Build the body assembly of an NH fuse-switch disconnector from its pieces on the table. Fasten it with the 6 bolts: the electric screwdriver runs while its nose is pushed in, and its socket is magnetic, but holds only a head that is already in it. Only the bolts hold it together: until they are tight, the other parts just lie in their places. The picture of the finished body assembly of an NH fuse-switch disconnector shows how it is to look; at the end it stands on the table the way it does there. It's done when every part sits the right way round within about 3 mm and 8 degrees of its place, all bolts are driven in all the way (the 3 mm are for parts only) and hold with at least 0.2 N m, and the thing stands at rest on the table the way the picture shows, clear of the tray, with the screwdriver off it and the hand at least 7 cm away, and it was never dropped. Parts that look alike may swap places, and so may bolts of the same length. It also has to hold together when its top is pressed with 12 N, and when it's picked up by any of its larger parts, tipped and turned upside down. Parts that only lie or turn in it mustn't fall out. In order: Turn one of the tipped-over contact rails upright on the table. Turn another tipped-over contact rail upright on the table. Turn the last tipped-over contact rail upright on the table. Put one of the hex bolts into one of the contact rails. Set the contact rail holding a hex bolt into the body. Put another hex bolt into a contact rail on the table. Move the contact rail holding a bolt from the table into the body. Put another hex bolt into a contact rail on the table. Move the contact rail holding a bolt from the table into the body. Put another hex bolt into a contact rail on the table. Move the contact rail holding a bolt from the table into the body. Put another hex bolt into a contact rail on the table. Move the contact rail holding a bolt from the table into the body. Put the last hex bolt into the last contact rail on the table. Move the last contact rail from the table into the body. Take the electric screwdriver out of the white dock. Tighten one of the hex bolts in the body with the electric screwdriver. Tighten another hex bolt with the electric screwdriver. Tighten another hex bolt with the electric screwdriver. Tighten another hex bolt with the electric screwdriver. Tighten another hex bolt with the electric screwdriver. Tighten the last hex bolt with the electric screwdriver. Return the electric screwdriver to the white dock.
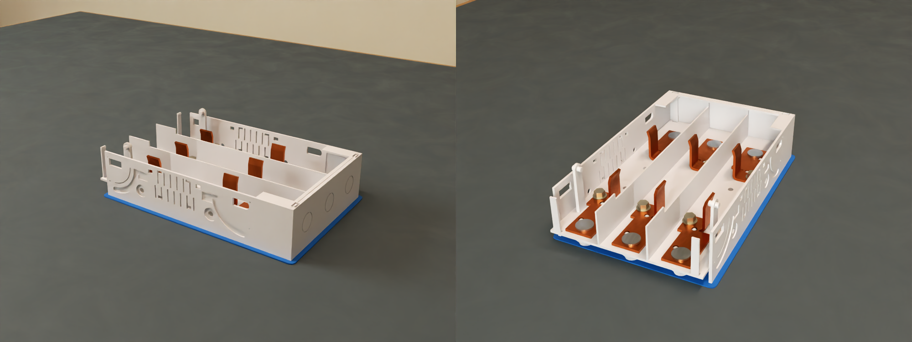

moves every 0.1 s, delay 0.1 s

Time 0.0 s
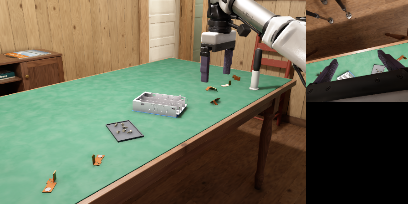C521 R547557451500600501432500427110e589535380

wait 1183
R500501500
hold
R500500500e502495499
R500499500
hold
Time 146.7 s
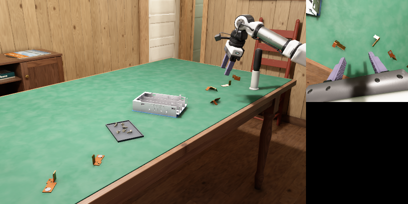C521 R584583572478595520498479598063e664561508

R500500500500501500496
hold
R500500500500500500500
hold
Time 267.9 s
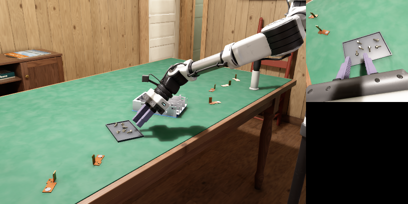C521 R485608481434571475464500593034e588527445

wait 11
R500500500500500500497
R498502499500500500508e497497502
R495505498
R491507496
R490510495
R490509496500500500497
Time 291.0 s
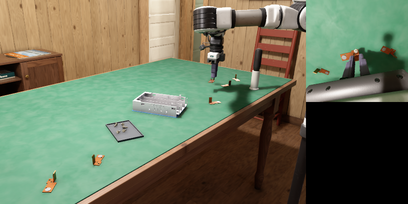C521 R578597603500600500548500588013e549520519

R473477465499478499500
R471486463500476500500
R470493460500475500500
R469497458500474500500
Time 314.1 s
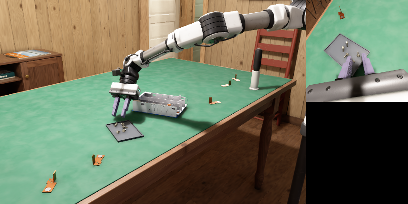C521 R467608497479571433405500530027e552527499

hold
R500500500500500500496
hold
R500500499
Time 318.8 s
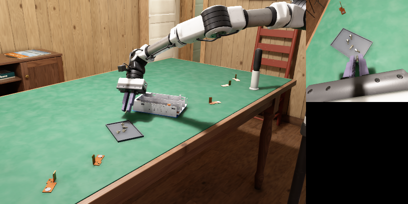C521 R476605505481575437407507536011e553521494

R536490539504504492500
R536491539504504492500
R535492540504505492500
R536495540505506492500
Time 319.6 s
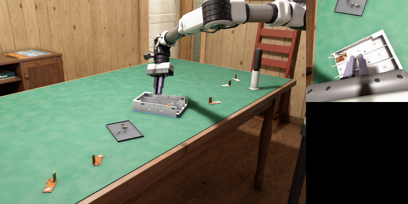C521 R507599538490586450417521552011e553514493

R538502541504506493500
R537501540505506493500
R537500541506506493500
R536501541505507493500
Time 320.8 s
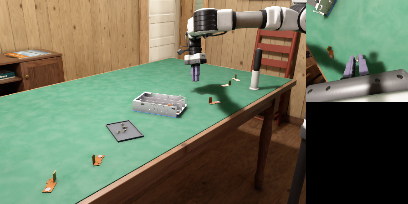C521 R555600591504596471444526579011e549523519

R537500541506506495500e504512529
R537501541506507495500
R536502541507507495500
R536503541507507495500
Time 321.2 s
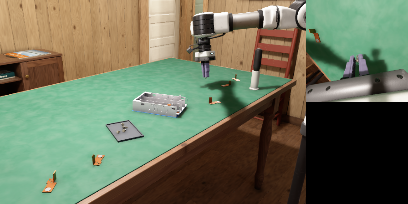C521 R571600609508597479454523586011e551527532

R536501540506507496500
R537502538506507496500
R536503539507507496500
R534504540507507496500e513513530
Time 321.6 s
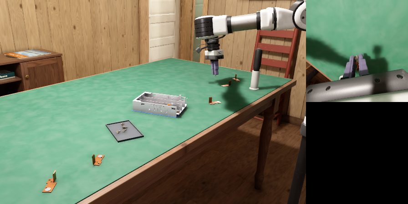C521 R587601626513598486465517592011e554531546

R535506540507507496500
R535507540507506496500
R535506541507507496500
R534506539507507497500
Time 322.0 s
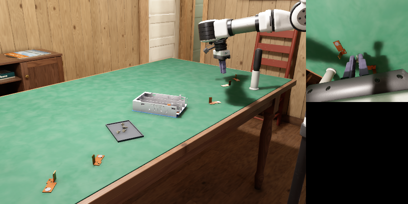C521 R602604644518598494475510596011e561536560

R532506535507506497500
R528505529506505497500
R519504521504503498500
R511502513503502500500
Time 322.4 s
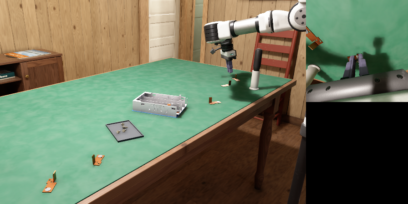C521 R616606658522598501484503599011e569539572

R504501505
R501500501
hold
hold
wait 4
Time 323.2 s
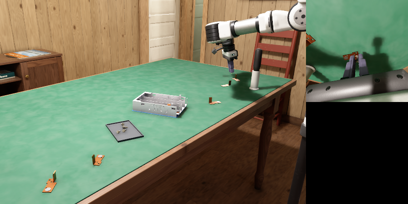C521 R617606660522598503485501599011e571539575

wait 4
R502503500
R503506499
R505510499500499499500
R507514499
R507514499
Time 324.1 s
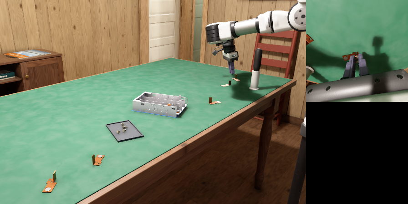C521 R618609660522597503485501599011e572540575

R505510500
R502504500
R501501500
R500500500499500500500
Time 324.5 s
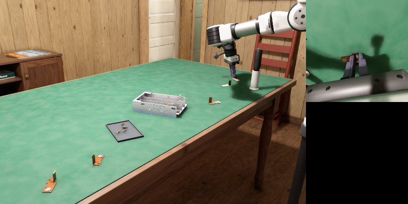C521 R621613660523597503484501599011e573543575

hold
hold
hold
hold
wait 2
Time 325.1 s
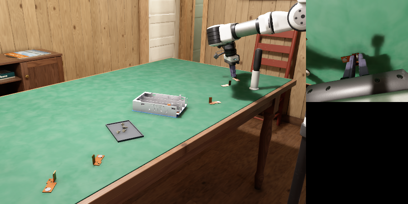C521 R621613660523597502484502599011e573543575

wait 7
R500501500500499500500
R500502500
R500503500500499501500
R500503500500499501500
R501503499
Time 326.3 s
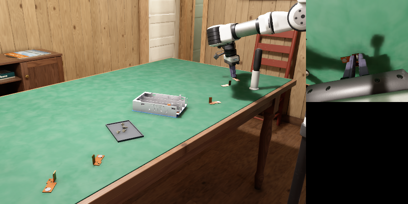C521 R621614660522598502483501599011e573543575

R500503499500499500500
R500504499
hold
hold
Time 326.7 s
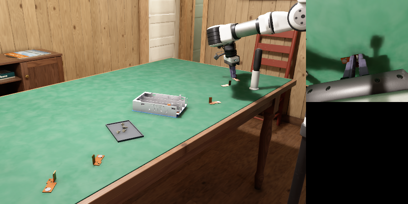C521 R621615659522598503482501598011e573543575

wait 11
R501502500500499498500
R502502500500499495500
R502502500500499491500
R502502500501500488500
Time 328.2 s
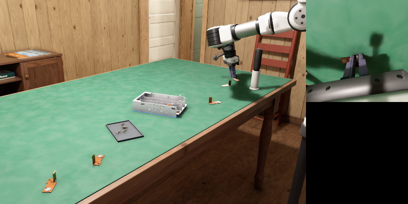C521 R621615659526596503481502598011e573544574

R501502500502500486500
R501502499502500485500
R500502499502500486500
R499502500501500488500
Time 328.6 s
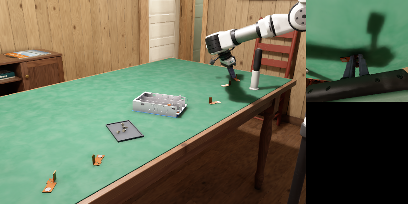C521 R621615659545589506481503598011e572550569

R499502500501500492500
hold
R500502500500500500500
hold
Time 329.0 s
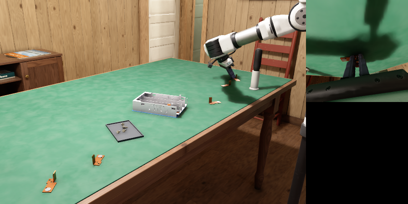C521 R621615659554584507482504598011e572554567

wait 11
R500502500500500501515
R500502500500500501506
hold
hold
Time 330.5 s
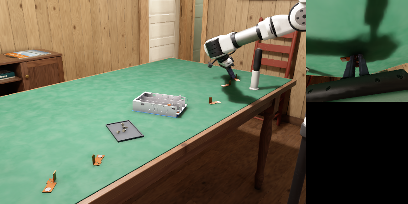C521 R621615659553584507482504598013e572554567

R500500500
hold
R500499500500500500503
R500498500
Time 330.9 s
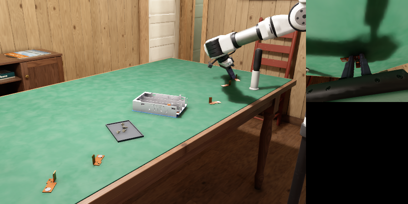C521 R621615659553584507482504598017e572554567

R501496501500501503506
R502495501500502508500
R504495501500503514503
R504496501499504519500
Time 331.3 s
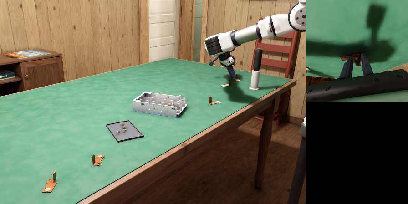C521 R621614660546588506483503599024e572552568

R505496500499504522500
R506497499498505523500
R506497500498505522500e514479524
R504498501498504518500
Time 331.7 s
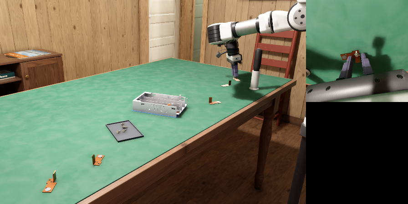C521 R624612659516599501490500599024e574541577

R503500501499503513500
R501503500
R501503500
hold
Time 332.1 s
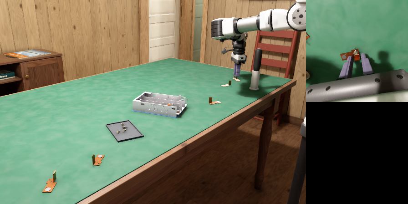C521 R625613660501600500493500600024e579536583

hold
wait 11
R500500500500500501493
hold
hold
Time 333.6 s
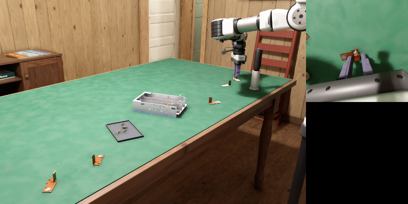C521 R625613660500600500493500600024e579537583

hold
R500500500500500500493
hold
R500500500500500500495
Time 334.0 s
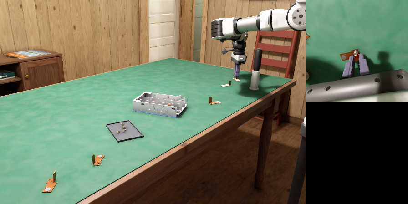C521 R625613660500600500493500600013e579536583

hold
R500500500500500500495
R500500500500500500504
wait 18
R500499500
R500497500
R499494500
R499490500
R499484499
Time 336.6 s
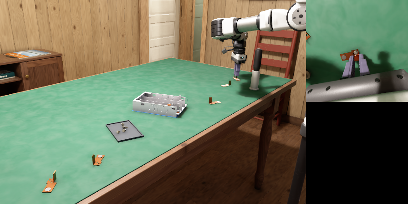C521 R625611660500600500493500600013e579536583

R497479495499499500500
R491475488499497500500
R484474481500494499500
R477475473500492499500
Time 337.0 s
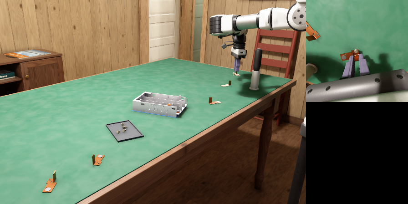C521 R623603657500600500491500600013e575531581

R473476467500492500500
R471477464499491500500
R471479462499490500500
R470484461499490500500
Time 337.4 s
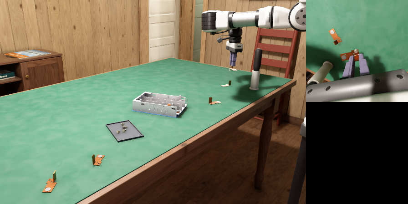C521 R612592644500600500479500598013e563526567

R468489461499490500500
R467495461499490500500
R467499460499490500500e484502451
R466501459500490500500
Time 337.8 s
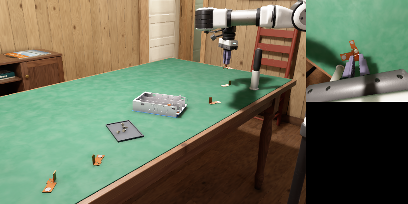C521 R598587627500600500464500593013e554523548

R467501460500490500500
R467500460499489500500
R467499460499489500500
R467499459500490500500
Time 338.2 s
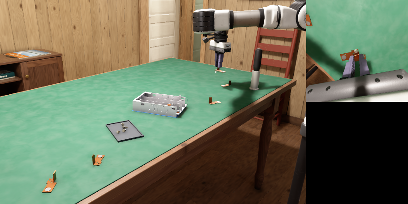C521 R584587610501600500450500587013e550523526

R467499459500490500500
R467500459499489500500
R467500459499489500500
R468501458499490500500e512500453
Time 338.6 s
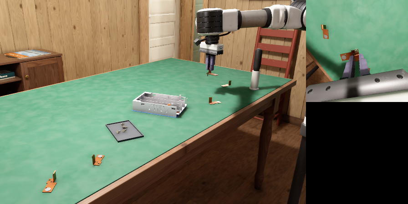C521 R569587592501600500437500578013e551522503

R469501458500490500500
R468501459500490500500
R467501459499489500500
R467499460499489500500
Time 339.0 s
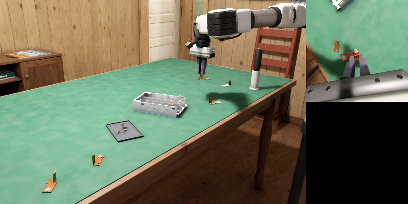C521 R556588574501600500426500567013e557521483

R467497460500490501500
R466496460500490501500e517499471
R466498460500490500500
R467501460500489500500
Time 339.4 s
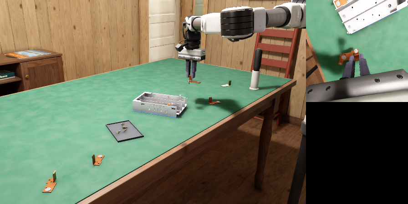C521 R541587556500600500416500554013e564520469

R469504462500490500500
R474511466499492500500
R479514474499493500500
R486513484
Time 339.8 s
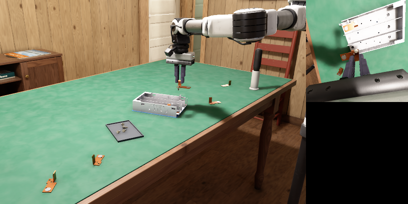C521 R528589540501600500409501542013e570521461

R493510492500498501500
R498505497
hold
hold
